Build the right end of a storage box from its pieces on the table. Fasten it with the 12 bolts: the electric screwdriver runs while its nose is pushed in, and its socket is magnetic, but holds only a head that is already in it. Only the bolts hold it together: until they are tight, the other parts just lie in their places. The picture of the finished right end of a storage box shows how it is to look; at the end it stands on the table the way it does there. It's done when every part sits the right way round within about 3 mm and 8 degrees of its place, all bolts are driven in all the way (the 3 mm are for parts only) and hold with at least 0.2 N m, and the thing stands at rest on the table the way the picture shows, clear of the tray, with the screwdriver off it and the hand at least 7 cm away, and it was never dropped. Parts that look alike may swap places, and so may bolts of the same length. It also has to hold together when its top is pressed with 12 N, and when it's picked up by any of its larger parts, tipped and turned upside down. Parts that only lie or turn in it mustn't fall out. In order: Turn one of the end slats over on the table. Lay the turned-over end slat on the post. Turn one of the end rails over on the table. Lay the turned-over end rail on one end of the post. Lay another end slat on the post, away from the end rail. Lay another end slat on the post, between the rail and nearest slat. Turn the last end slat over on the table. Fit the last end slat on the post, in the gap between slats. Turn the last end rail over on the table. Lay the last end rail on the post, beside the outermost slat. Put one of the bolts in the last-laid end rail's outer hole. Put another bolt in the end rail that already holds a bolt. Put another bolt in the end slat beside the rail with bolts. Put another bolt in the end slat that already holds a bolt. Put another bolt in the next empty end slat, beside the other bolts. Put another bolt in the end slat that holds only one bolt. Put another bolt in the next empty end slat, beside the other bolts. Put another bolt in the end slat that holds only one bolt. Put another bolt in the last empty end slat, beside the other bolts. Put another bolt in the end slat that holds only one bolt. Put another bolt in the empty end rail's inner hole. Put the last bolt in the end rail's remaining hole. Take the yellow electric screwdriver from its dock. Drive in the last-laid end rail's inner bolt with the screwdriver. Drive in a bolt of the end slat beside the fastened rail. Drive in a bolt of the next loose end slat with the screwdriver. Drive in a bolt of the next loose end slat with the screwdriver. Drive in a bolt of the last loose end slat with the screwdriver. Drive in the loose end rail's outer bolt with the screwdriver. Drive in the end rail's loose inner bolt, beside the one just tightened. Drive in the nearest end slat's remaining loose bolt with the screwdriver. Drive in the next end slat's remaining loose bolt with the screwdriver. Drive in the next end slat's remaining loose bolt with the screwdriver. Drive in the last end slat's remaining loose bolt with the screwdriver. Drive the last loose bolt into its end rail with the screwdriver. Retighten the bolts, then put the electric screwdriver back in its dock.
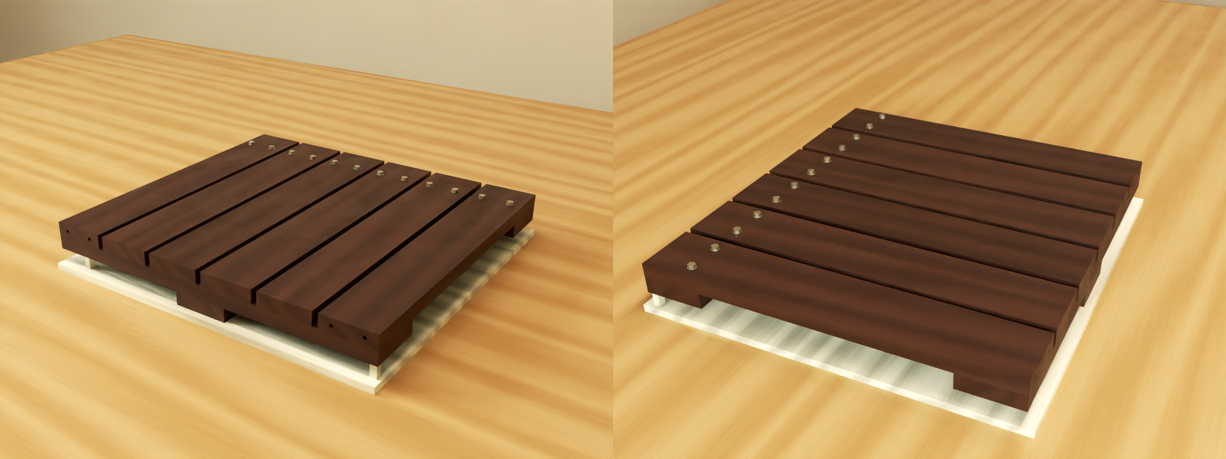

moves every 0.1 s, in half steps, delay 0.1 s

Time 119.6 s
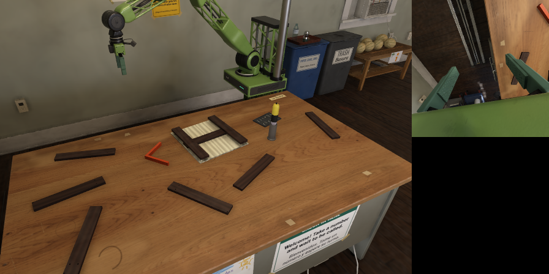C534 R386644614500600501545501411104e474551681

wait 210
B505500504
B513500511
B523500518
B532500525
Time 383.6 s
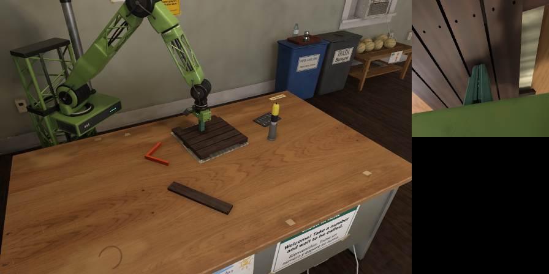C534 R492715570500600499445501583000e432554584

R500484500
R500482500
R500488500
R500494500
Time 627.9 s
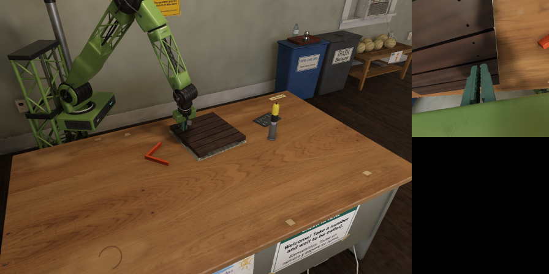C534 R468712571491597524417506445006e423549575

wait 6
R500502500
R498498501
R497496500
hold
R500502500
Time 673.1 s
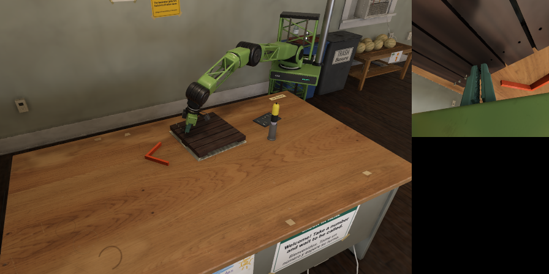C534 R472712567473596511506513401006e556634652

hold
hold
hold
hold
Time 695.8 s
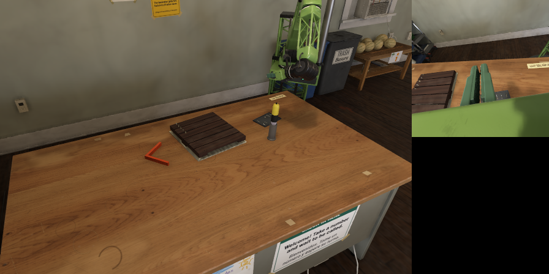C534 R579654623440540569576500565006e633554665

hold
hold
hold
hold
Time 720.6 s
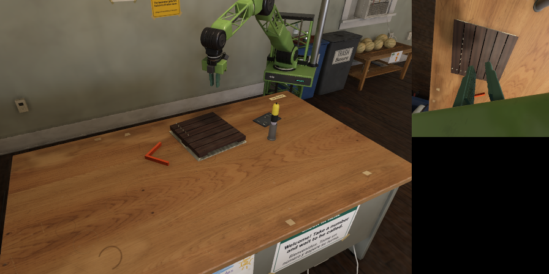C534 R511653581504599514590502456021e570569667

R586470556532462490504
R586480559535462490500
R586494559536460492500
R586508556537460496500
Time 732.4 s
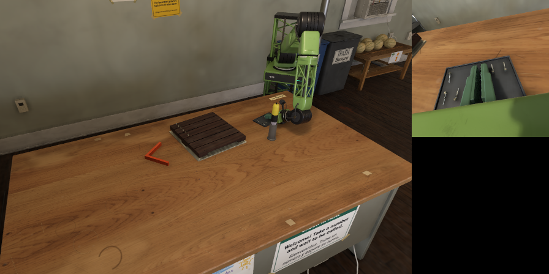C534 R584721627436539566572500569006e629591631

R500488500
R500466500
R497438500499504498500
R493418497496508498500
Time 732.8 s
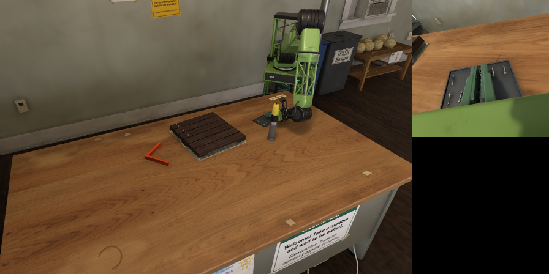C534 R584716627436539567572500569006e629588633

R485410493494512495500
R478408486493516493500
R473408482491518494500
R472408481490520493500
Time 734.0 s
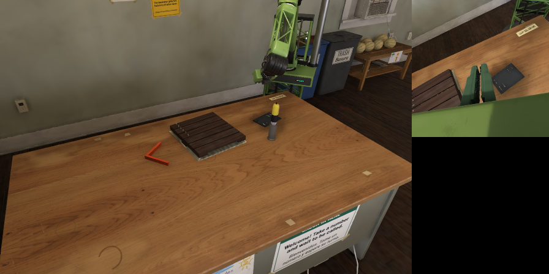C534 R563659613482567572597500524006e607557661

R440444449474542498500
R435450446472544498500
R430460446471546501500
R425472445471548504500
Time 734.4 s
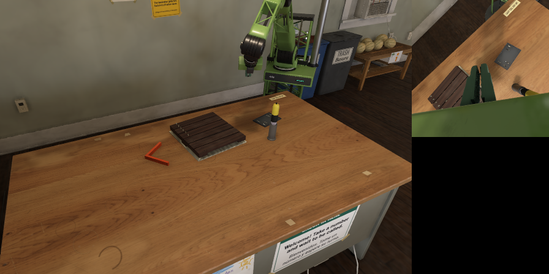C534 R550647602505581559600501491006e593559664

R422484445469550508500
R421494443469550512500
R421504441470550514500
R419518437472550515500
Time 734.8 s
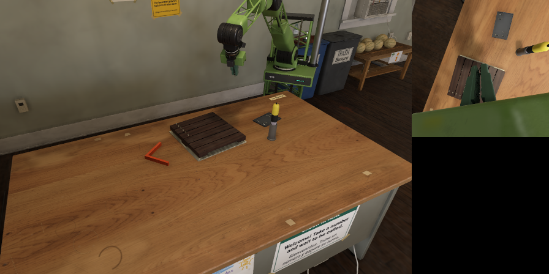C534 R533643590517592535589501455006e580564666

R416530440474550518500
R414540441475548520500
R415554442477546523500
R416562444480546524500
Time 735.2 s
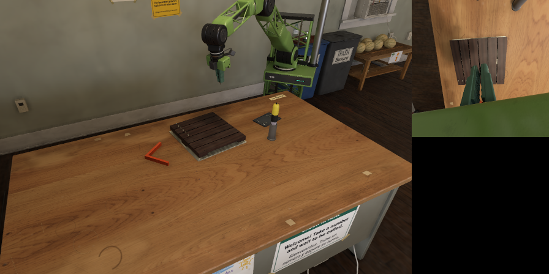C534 R515649577513598512567500426006e570570665

R421570448483544524500
R427576452486540525500
R437580459489536522500
R440584464491532521500
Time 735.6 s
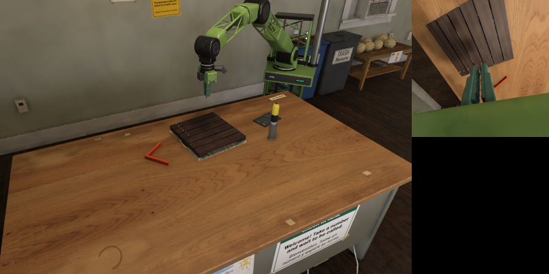C534 R498664566497600499541500409006e564579662

R446592469494528519500
R456596472494526516500
R459598473496524515500
R458598476497522517500
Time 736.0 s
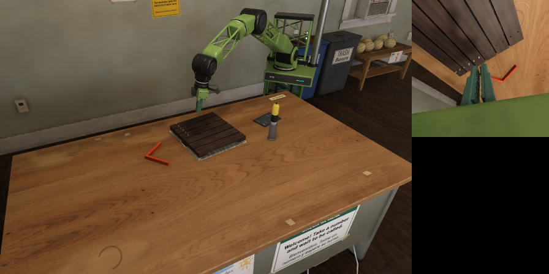C534 R487683560485599496520500402006e560591656

R462598478498518514500
R472592485498516511500
R483578490499510508500
R494558495498504504500
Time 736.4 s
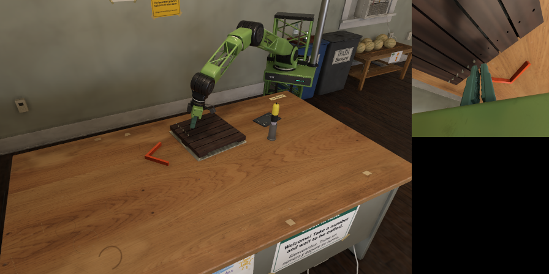C534 R479703556475597498507500400006e556605650

R498534497
R500514500
hold
hold
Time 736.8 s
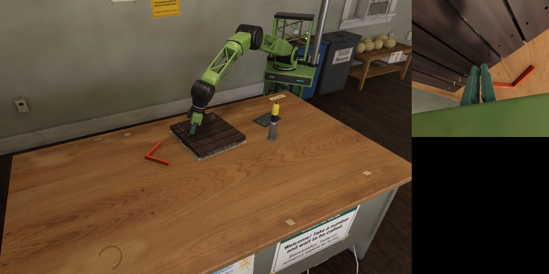C534 R479709555474597497506499400006e555610648

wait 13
R500504500
R502508499
R500512497
R499510498
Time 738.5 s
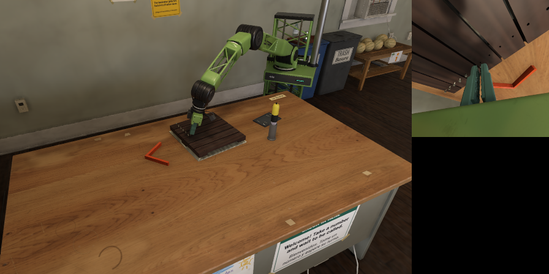C534 R479710555475597497506499400006e555610648

R500508500
R500506500
R500506500
hold
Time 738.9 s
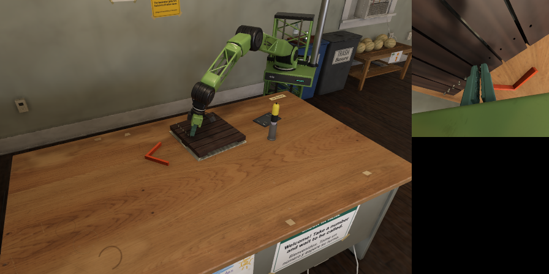C534 R479712555474597497506499400006e555611647

R500502500
R500504500
R502506499
R502504499
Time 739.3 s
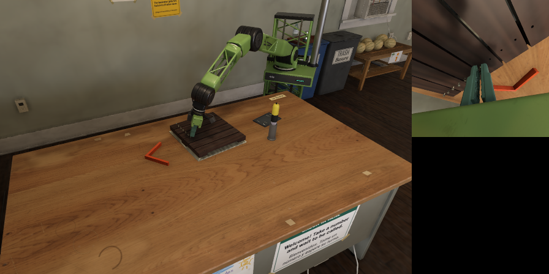C534 R479713555475597497506499400006e555612647

R500506500
R498510501
R500510500
R500506500
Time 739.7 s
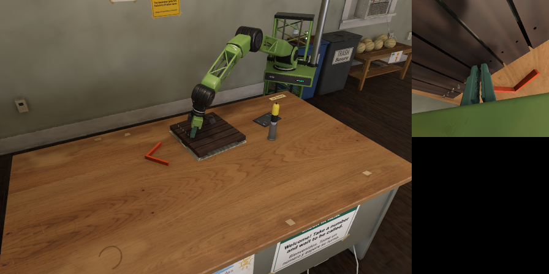C534 R479714555475597497506499400006e555612647

R500504500
R500504500
R500504500
R499504498
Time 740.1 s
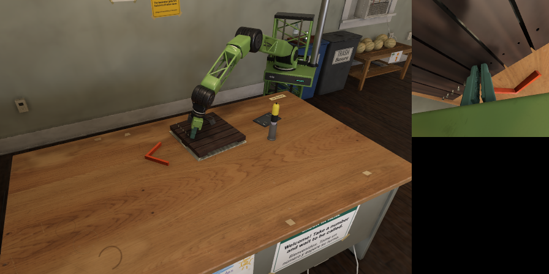C534 R479716555475597497506499400006e555613647

R499506498
R500500500
hold
hold
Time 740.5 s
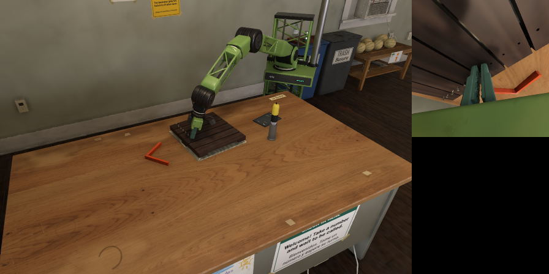C534 R479716555475597497506499400006e555613647

hold
hold
hold
hold
hold
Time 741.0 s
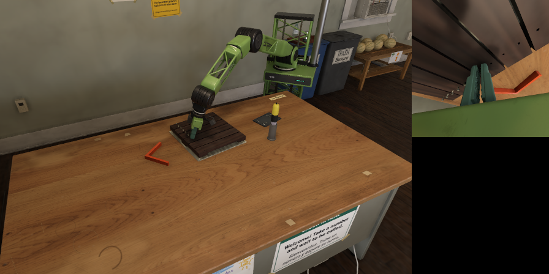C534 R479716555474597497506499400006e555613647

hold
hold
hold
hold
hold
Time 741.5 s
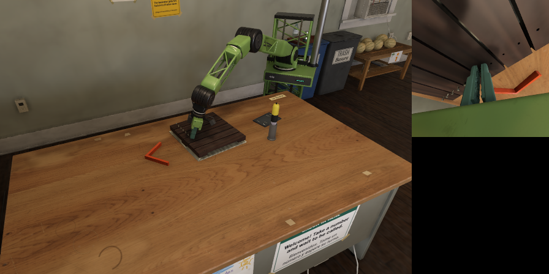C534 R479716555474597497506499400006e555613647

hold
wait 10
R500500500500500500514
R499500498500500500507
R500502500
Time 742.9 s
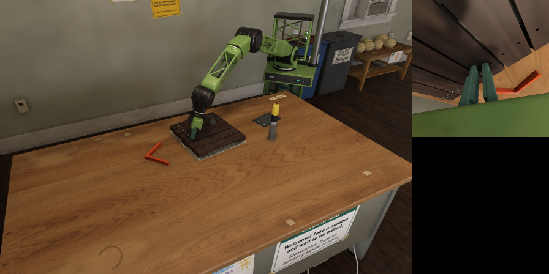C534 R479715555474597497506499400017e555613647

hold
R500500500
R500480500
R500456500
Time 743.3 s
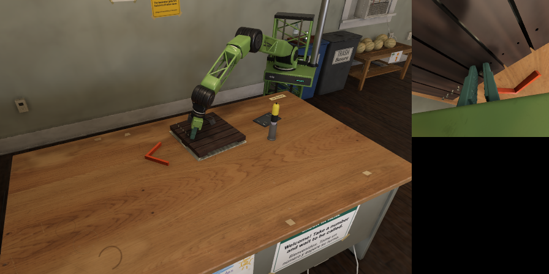C534 R479715555475597497506499400013e555613647

R511428505500494497500
R522416511503488493500
R533408519503484490500
R539408524504480488500
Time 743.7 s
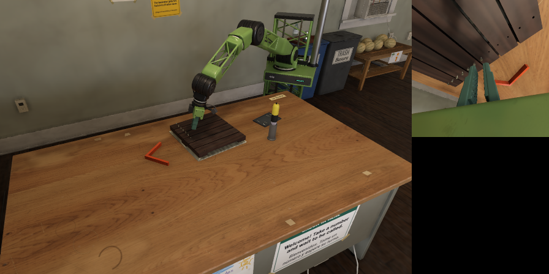C534 R482699556478597497512499401013e557604650

R542408524502480486500
R543408523504478485500
R547412525506474484500
R554416531506472481500
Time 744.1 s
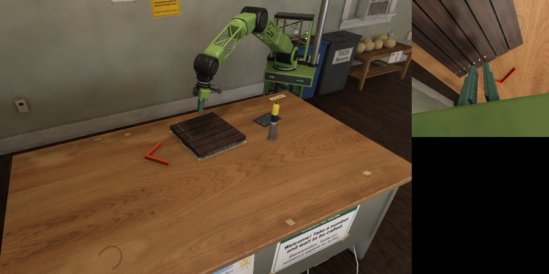C534 R491679562488599496529500404013e561589657

R563420537508470480500
R571426538512466479500
R576432542514460478500
R578440548515458477500
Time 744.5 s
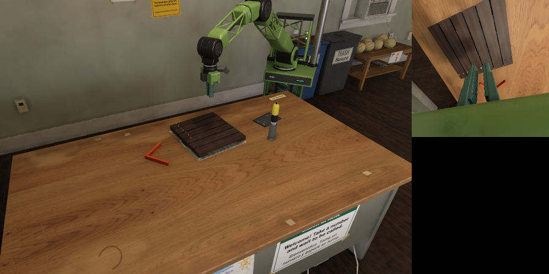C534 R506661570502600502551500414013e566577663

R583448554520456476500
R586456556523454477500
R586466559525454480500
R587474564528452480500
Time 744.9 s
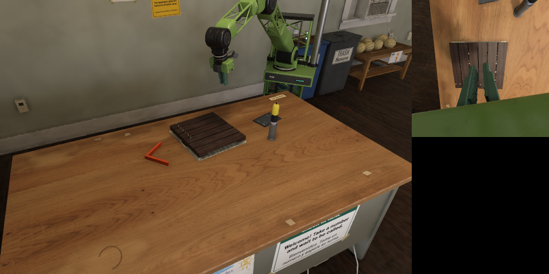C534 R523650582515597519577500436013e572568666

R588490565529452482500
R586500566531452485500
R586512566532450490500
R583524562533450491500
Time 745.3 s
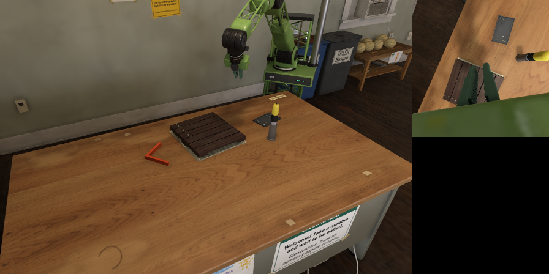C534 R542648596514589544595501468013e583561667

R579532559533454494500
R575542557530456498500
R568550555529456499500
R563556551528458502500
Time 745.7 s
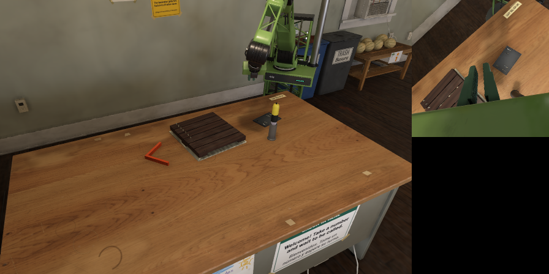C534 R559656609498576565600501503013e596557664

R554566545525460504500
R552570542523462505500
R548572537522466507500
R549576531520468508500
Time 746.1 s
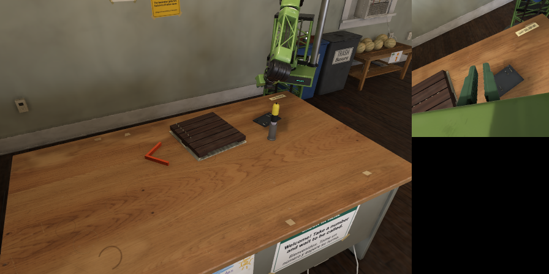C534 R570670619475562574595501532013e609558659

R544580530517472507500
R538584529515474507500
R530586525512476506500
R529588521510480507500
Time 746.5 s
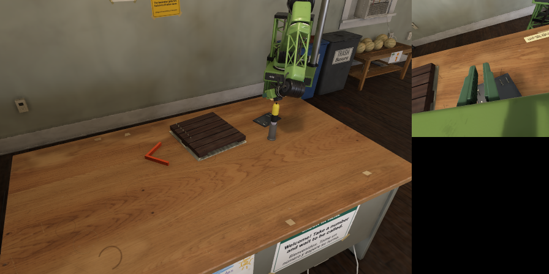C534 R579688625456551574586500551013e619565651

R527590518510480507500
R525588519510480507500
R524584517509482506500
R524578513508486504500
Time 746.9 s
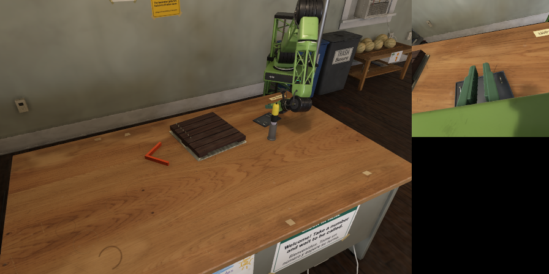C534 R585708630442542570577500564013e627577640

R515562507504492502500
R506544501
R502526499
R500514497
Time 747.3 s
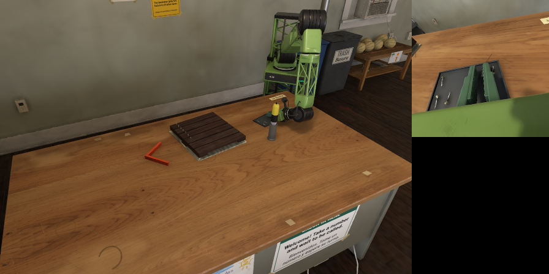C534 R588720631438539568574500568013e631588632

hold
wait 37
R498502501500500500487
hold
hold
